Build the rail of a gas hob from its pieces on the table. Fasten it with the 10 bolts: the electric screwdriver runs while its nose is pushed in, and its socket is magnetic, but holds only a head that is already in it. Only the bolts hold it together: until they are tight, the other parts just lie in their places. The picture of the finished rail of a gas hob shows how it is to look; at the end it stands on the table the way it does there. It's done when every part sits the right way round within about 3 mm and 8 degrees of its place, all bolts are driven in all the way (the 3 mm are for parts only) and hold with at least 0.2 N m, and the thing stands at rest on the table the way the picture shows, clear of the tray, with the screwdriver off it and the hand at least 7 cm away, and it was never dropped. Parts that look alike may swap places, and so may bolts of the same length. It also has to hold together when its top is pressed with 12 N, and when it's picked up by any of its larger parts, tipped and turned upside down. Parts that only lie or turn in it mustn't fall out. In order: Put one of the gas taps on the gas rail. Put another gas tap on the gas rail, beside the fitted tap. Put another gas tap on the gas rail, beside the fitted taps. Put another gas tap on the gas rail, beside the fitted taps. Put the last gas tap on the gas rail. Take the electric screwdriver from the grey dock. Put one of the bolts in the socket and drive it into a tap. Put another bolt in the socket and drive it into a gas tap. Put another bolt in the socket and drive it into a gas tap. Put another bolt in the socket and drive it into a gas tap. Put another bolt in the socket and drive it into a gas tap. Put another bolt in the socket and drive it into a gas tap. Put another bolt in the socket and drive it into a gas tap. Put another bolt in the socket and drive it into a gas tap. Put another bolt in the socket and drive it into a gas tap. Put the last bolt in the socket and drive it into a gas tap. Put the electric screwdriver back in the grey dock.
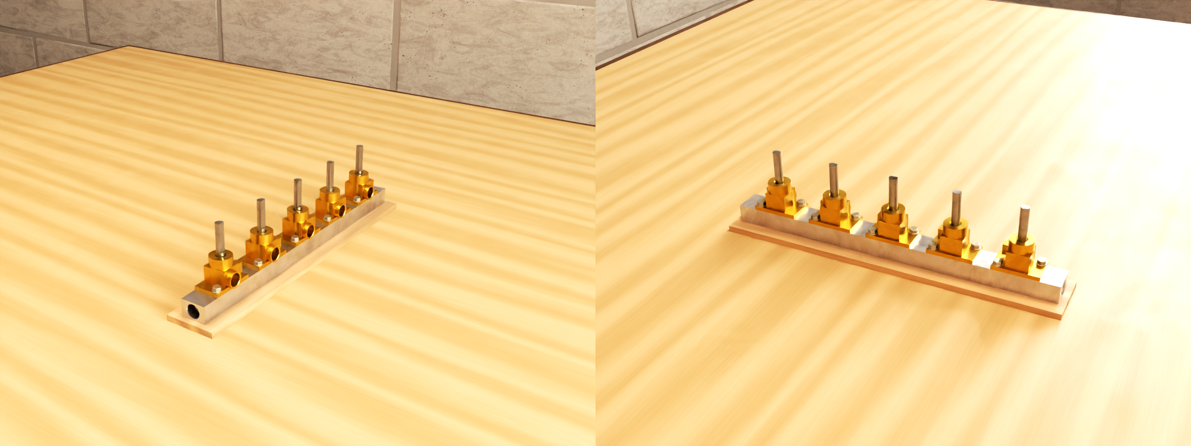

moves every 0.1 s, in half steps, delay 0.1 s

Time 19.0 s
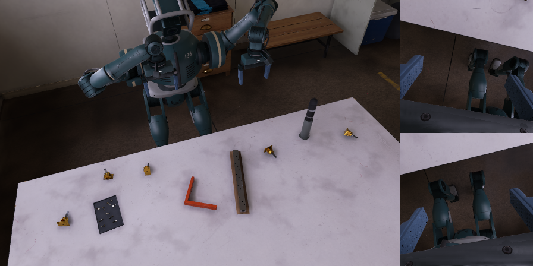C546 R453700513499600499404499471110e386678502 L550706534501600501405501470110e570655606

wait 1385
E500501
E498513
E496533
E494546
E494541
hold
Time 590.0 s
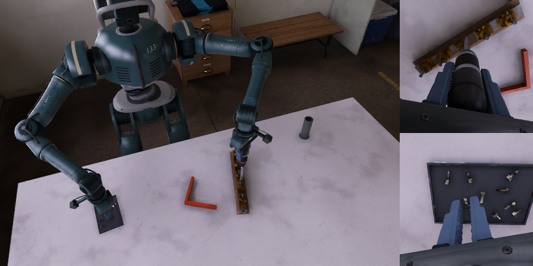C546 R397770409500600500440500580011e338691452 L531730447498600503433501426033e552657516

L500508500
hold
hold
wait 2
L500508500e507568511
Re501496496
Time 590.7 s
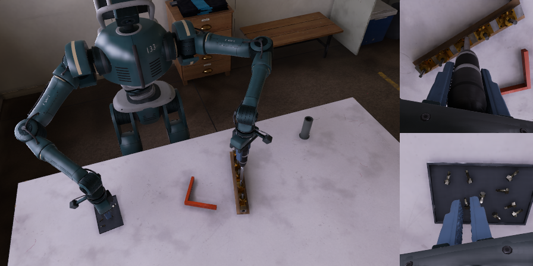C546 R397770409500600500440500580011e338692452 L531731447499600503433502426033e553663516

L501508502e504526507
hold
L500510500
hold
L500510500
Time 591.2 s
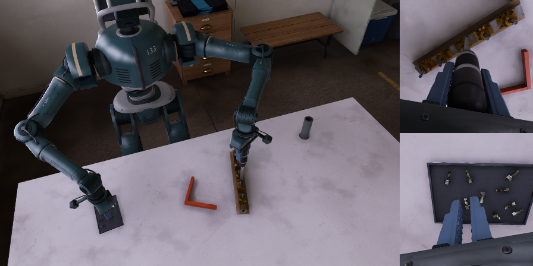C546 R397770409500600500440500580011e338692451 L531731447498600503433501426033e553666517

hold
hold
hold
hold
L500510500
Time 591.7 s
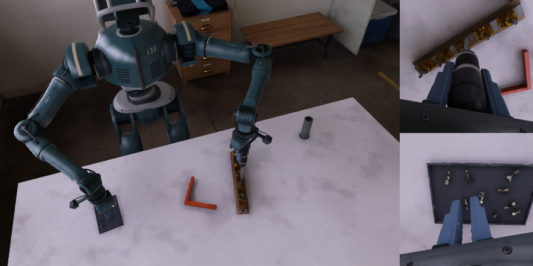C546 R397770409500600500440500580011e338692451 L531731447498600503433501426033e553666517

hold
hold
hold
L500510500
hold
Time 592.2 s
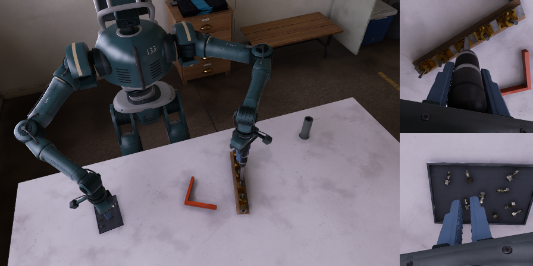C546 R397770409500600500440500580011e338692451 L531731447498600503433501426033e553666517

hold
hold
hold
L499510502
hold
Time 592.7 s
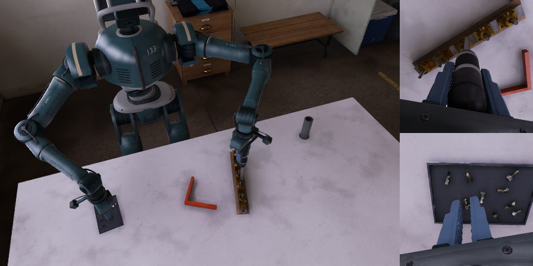C546 R397770409500600500440500580011e338692451 L531732447498600503433501426033e553666517

hold
L500510500
R501504498
R501510498
R502518499501498502500
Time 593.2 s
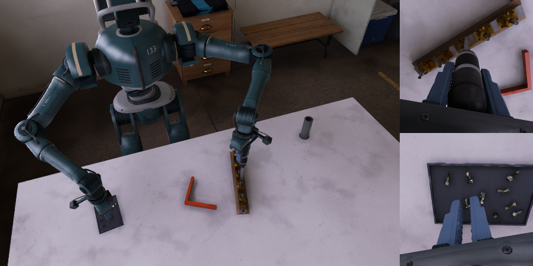C546 R397771409500600500440500580011e338692451 L531732447498600503433501426033e553666517

R502522499
R502522499 L500510500
R501518498
R500512500
L500510500
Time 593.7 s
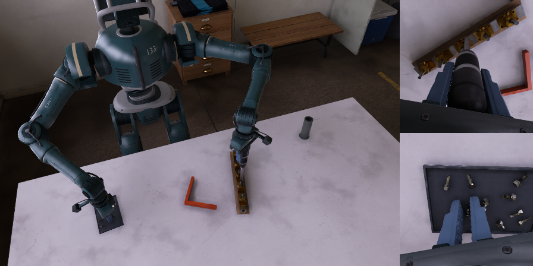C546 R398776408499600501439499579011e340694451 L531732447498600503433501426033e553666517

R502504501
hold
R502504501500500500488 L500510500
hold
hold
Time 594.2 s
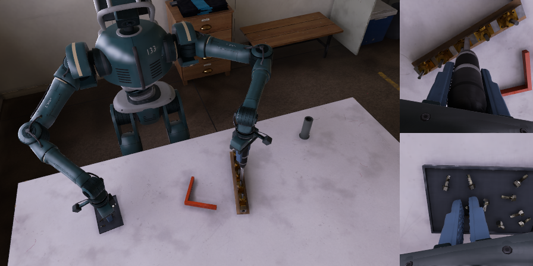C546 R398776409499600501439499579003e340694451 L531732447498600503433501426033e553666517

hold
hold
L500510500
hold
hold
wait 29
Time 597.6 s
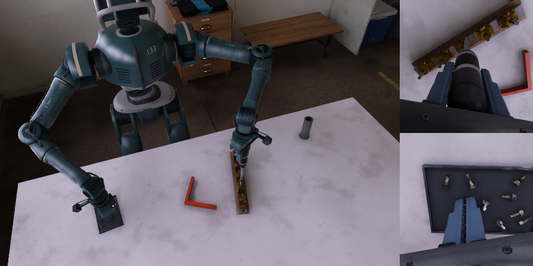C546 R398776409499600501439499579002e340694451 L531732447498600503433501426033e553666517

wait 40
R500498500 L500506500
R501492502 L498498501
R503478503 L498480499
R509464505501502496500 L498462499
R523456513505504491500 L500442500
R541452525507506485500 L500432500
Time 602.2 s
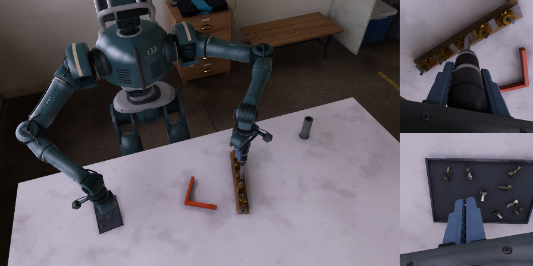C546 R400769410502600502440500580002e338692451 L531725447498600503433501426033e553664518

R557456534508506481500 L489436501499500504500
R568458537509508476500 L472444504495500509500
R573462541512510472500 L449456510492500519500
R574462545512510472500 L425468513490500526500
R578460546512508472500 L410480515488500532500
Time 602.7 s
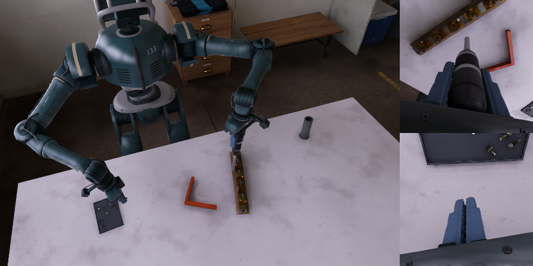C546 R419757421525596510447505585002e338692451 L520711449485599497434488426033e555661521

R578458546514508475500 L404486515486500533500e508506521
R574460545514508475500 L402484514485500535500
R572460547514508473500 L401480516485502535500
R572464547514508473500 L404480515487502536500
R572464545514508475500 L404480513487500536500
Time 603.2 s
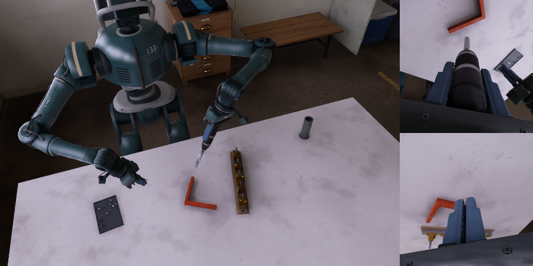C546 R439746434548585519455505589002e341695451 L493707453455588485442458430033e556664526

R564472538512506481500 L417484511489500530500
R552482528508504486500 L433492507491500522500
R534496519505502491500 L454498501493500515500
R517504512 L476504497496500507500e499500496
R507504504 L490504497
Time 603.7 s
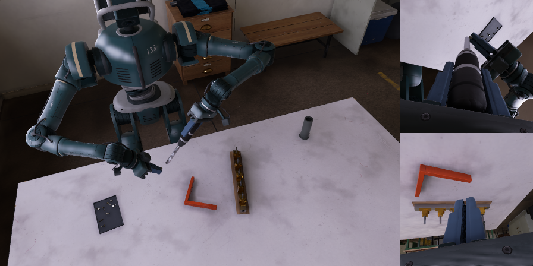C546 R451741441558578523459504591002e346698451 L477705454440577480451444434033e556667526

R502502501 L496500499499500502500
hold
hold
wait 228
R501498502
R503494503
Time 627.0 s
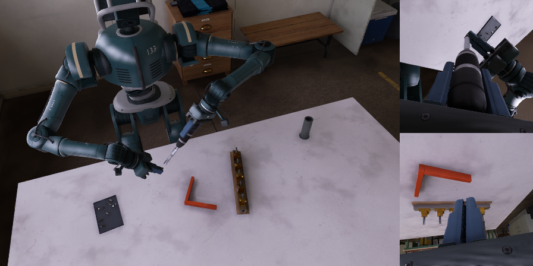C546 R452742441559578523459504591002e346699451 L477706454439577479451443434033e556667526

R507490504
R508486509
R508486509
R507486506
R506488502
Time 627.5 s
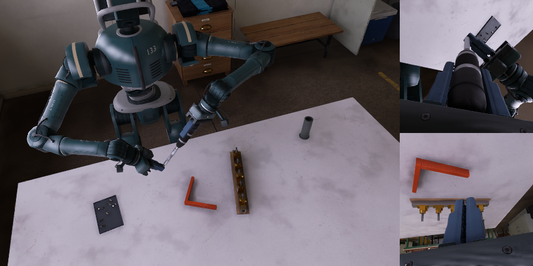C546 R454738443559578523459504591002e347698450 L477706454439577479451443434033e556667526

R506492502
R508492502
R509488505
R511488505
R511488505
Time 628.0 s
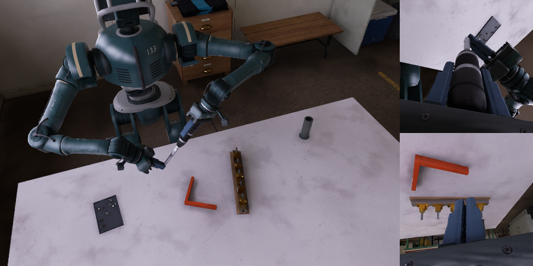C546 R455737443558578523459503591002e349698449 L477705454439577479451443434033e556667526

R510490503501500496500
R508490502
hold
L496506499
L498504499
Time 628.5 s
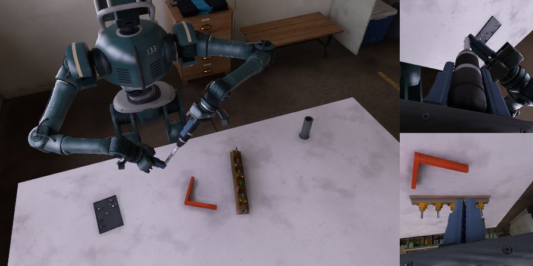C546 R455737443558578523460503591002e349698449 L477705454439577479451443434033e556667526

hold
hold
hold
hold
hold
hold
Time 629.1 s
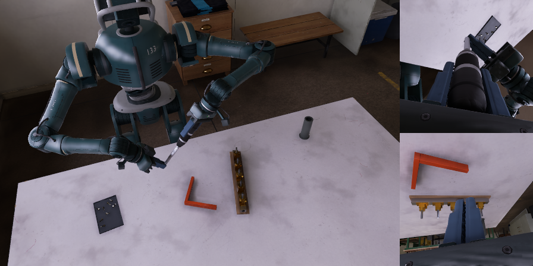C546 R455736443558578523459503591002e349698449 L477705454439577479451443434033e556667526

hold
hold
hold
hold
hold
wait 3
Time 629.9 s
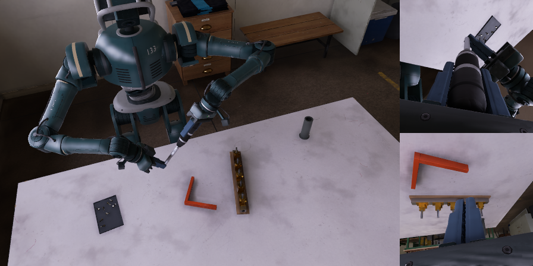C546 R455736443558578523459503591002e349698449 L477705454439577479451443434033e556667526

hold
hold
hold
hold
hold
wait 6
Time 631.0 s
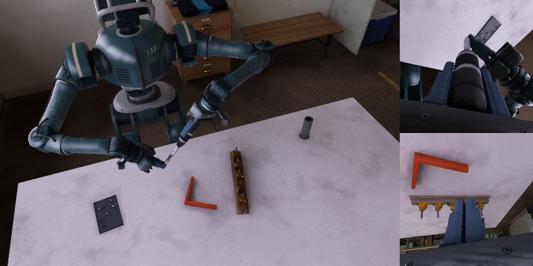C546 R455736443558578523459503591002e349698449 L477705454439577479451443434033e556667526

hold
hold
hold
hold
hold
hold
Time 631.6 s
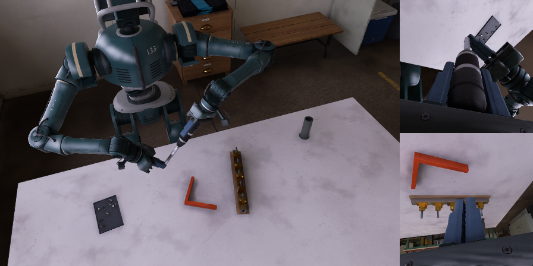C546 R455736443558578523459503591002e349698449 L477705454439577479451443434033e556667526

hold
hold
hold
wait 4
L498500501
R505496504501500498514
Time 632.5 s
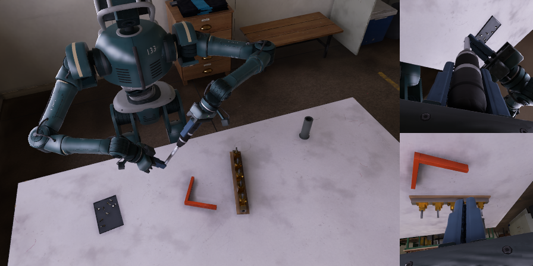C546 R455736443558578523459503591002e349698449 L477705454439577479451443434033e556667526

R505496504501500498509 L498500501
R504496501 L497502503
hold
R502494499 L497500503
R496490499 L501498502
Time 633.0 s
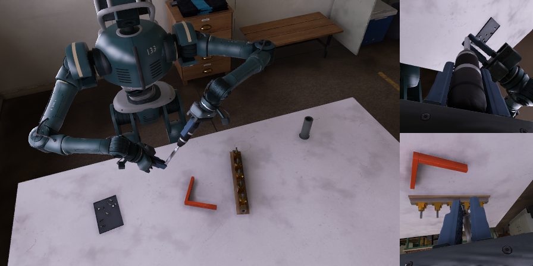C546 R455736443558578524459503591011e349698449 L478705454440577478451443434033e557666527

R489486495502504501500 L513496504503502497500
R478488489507514506500 L534494506505500491500
R467498484515526513500 L555494504508500481500
R460510482523540520500 L577500500511500472500
R456520478529550523500 L590508498515500465500
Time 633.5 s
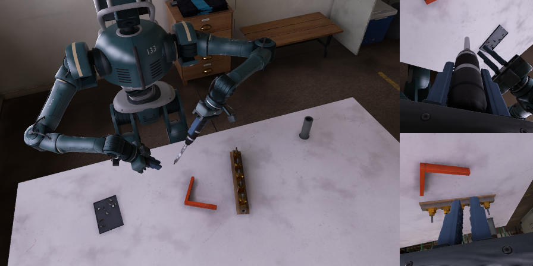C546 R449735440555581521478490597011e345695449 L489704455450585484444454431033e557664528

R454528478532558526500e480486502 L598516502516500461500
R454530478533562529500 L599520503517500459500
R457528477531564528500 L602518500517498459500e495480488
R457530477529566528500 L598518500516500461500
R456530478527566527500 L584518500512500466500
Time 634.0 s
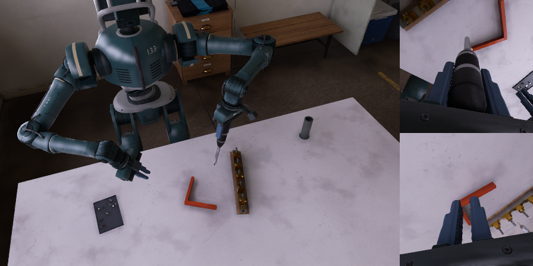C546 R436743434545588517540464584011e340693450 L516709456485599498433489426033e556660525

R458530481525568526500 L563526500508500475500
R458530481524570526500 L540538499505500485500
R458532481522570525500 L521544500502500492500
R456532478520570525500 L506544500501500496500
R456530478516570524500 L500538500
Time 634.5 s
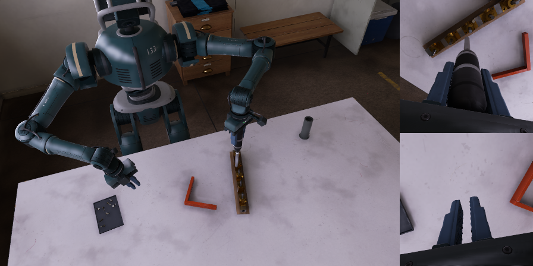C546 R424752428532594512588466532011e338693452 L526720456498600503433501426033e556663524

R454530478514572523500 L499524498
R454530478512574522500 L501512498
R453530477511574520500
R453530477509574519500
R454530478507574519500
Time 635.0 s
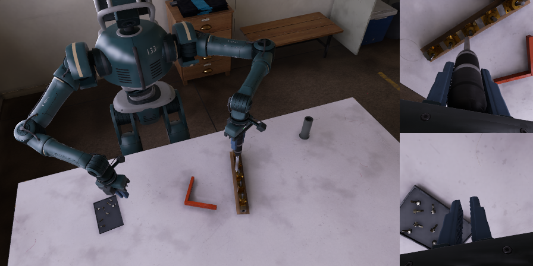C546 R410760423518598505592485463011e335694454 L526724455498600503433501426033e556664524

R456530480505574518500
R456530480503574518500
R458528481501572517500e499502502
R463526485500564515500
R469520486498550512500
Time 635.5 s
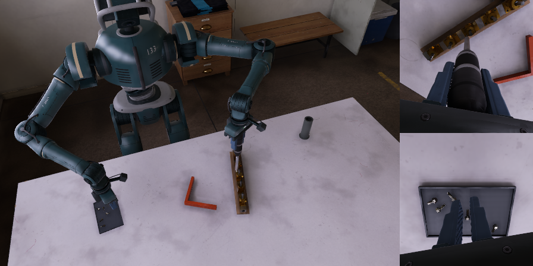C546 R400767418505600500554497416011e335696455 L526723455498600503433501426033e556664524

R478514491498534508500
R487508494499520504500
hold
hold
hold
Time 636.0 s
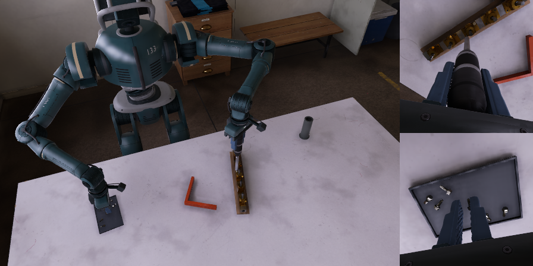C546 R396770417500600499533499406011e335697455 L526724455498600503433501426033e556664524

hold
hold
hold
hold
hold
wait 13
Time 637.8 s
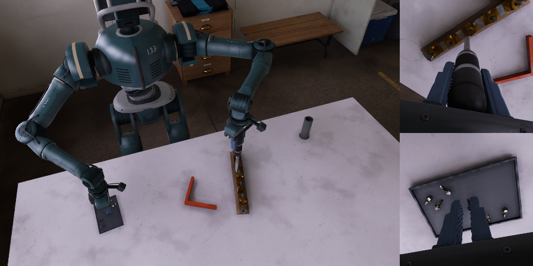C546 R396770416500600499534499406011e335697455 L526724455498600503433501426033e556664524

hold
hold
hold
hold
hold
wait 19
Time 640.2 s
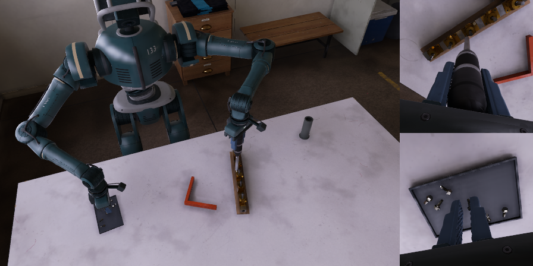C546 R396770416500600499534499406011e335697455 L526724455498600503433501426033e556664524

hold
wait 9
L500500500
L500504500
L500508500
L500510500
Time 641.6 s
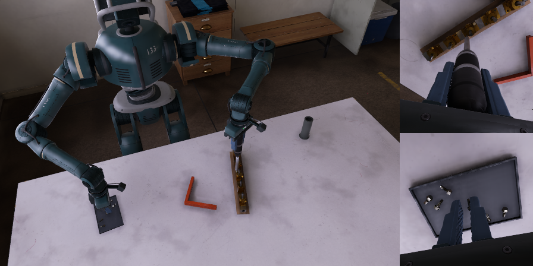C546 R396770416500600499534499406011e335697455 L526725455498600503433501426033e556664524

L500512500
L500510500
L500510500
L500510500
L500510500
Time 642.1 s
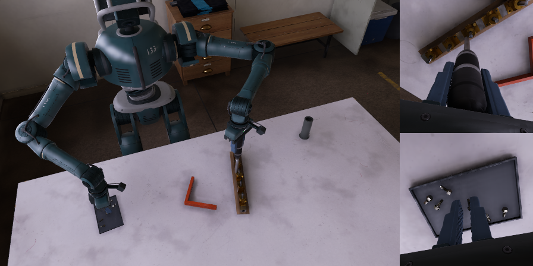C546 R396770416500600499534499406011e335697455 L526728455498600503433501426033e556665523

L500510500
L500512500
hold
L500508500
hold
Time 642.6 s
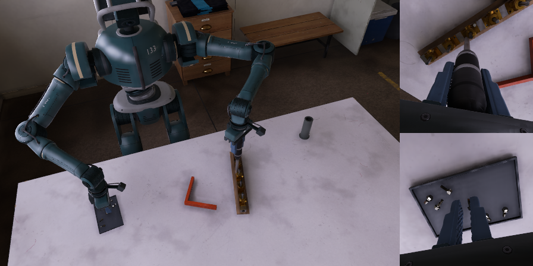C546 R396770417501600499534499406011e335697455 L526729455499600503433502426033e555666523

L500510500
hold
L500502500
L500506500
hold
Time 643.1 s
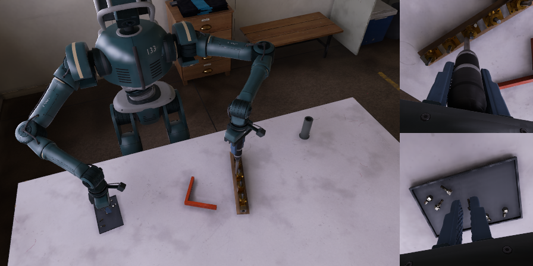C546 R396770417501600499534499406011e335697455 L526730455499600503433502426033e555666523

hold
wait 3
L501506498e499554504
Re498500499 L501508498
L500508500
hold
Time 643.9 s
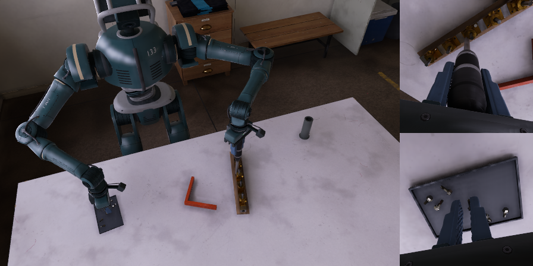C546 R396770416501600499534499406011e335696455 L526731455499600504433502426033e555672523

hold
L501508498
hold
L500508500
hold
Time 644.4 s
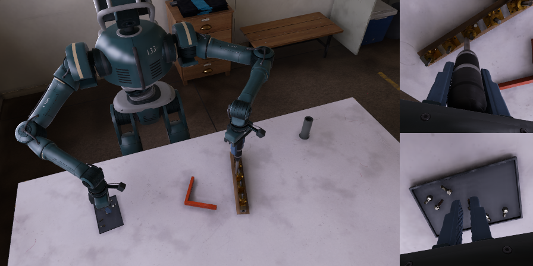C546 R396770417501600499534499406011e335697455 L526731455499600504433502426033e555672523

L500510500
hold
hold
hold
hold
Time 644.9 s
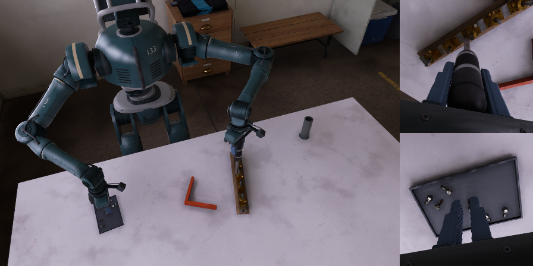C546 R396770417501600499534499406011e335697455 L526731455499600503433502426033e555672523

L500510500
hold
hold
hold
hold
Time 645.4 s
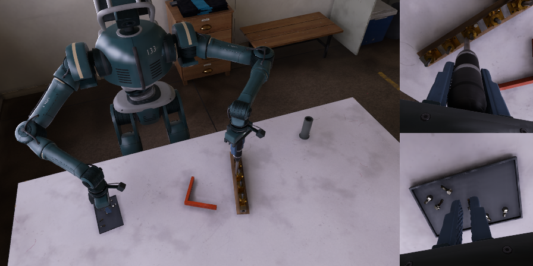C546 R396770417501600499534499406011e335697455 L526732455499600503433502426033e555672523

L501510498
hold
hold
hold
hold
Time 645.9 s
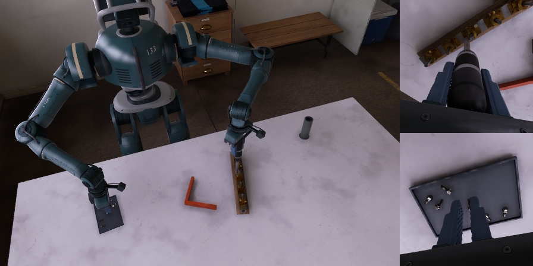C546 R396770417501600499534499406011e335697455 L526732455499600504433502426033e555672523

R501502498 L500510500
R499506498
R499510498500498500500
R499516498
R499520498500498500500
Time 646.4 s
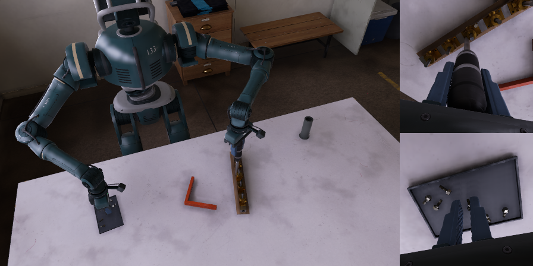C546 R396772416501600499534499406011e335697455 L526732455499600504433502426033e555672523

R499520498500496500500 L500510500
R499516498
R500512500
R500506500
R501502498
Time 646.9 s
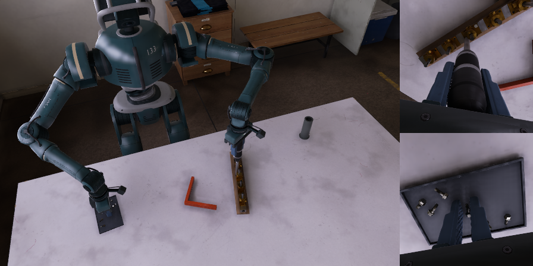C546 R395776416501600499536499407011e336699455 L526732455498600503434502425033e555673523

R501502498500500500488 L499510498
hold
hold
L500510500
hold
